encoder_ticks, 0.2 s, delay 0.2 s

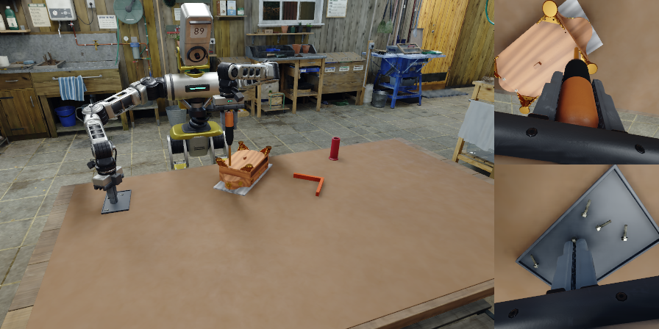R joints 68 55 -77 69 -100 81 135, 509 -404 775, 0 0 -100, -85 52 0, 2. L joints 108 16 -93 72 -74 97 56, 503 60 1021, 0 -1 -100, 0 -100 1, 33. Torso joints 342. Base. Camera 1610 -195 1407, -86 25 -44, 29 96 0
2826,2668,1174,2835,910,2972,3587,2,3281,2234,988,2862,1212,3151,2684,33,342,0,0,2048

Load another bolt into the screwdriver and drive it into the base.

2830,2672,1175,2843,910,2977,3590,0,3283,2232,988,2858,1212,3155,2683,0,342,0,0,2048
